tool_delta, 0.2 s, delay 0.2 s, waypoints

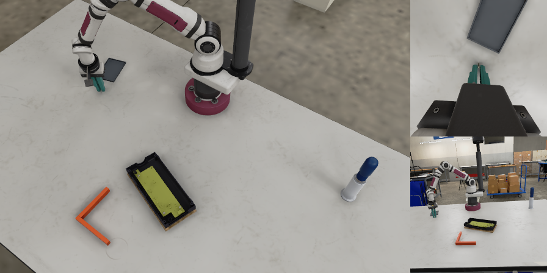R -400 1073 957, 0 99 14, 100 0 1, 6. Camera 1086, 0 83 56, 100 0 0

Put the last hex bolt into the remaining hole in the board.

R499501492499500501494
